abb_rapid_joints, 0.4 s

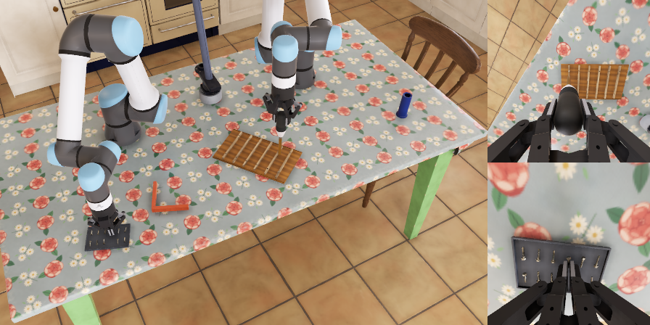R joints -35 18 121 138 90 -22, 539 -590 793, 0 0 -100, 21 98 0, 2. L joints 24 13 83 97 90 -27, 543 56 1054, 1 0 -100, -78 -62 -1, 36. Camera 1603 -565 2151, -62 28 -73, 42 91 -1
T_ROB_R: MoveAbsJ [-34.7,17.8,120.6,138.1,90.1,-22.3], vmax, fine, tool0;
T_ROB_R: g_MoveTo 1.8;
T_ROB_L: MoveAbsJ [24.4,13.4,83.0,97.0,90.4,-27.4], vmax, fine, tool0;
T_ROB_L: g_MoveTo 35.7;

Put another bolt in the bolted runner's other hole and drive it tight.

T_ROB_R: MoveAbsJ [-30.5,11.6,116.2,124.0,91.3,-17.2], vmax, fine, tool0;
T_ROB_R: g_MoveTo 0.0;
T_ROB_L: MoveAbsJ [24.4,13.4,82.9,96.9,90.4,-27.3], vmax, fine, tool0;
T_ROB_L: g_MoveTo 26.4;
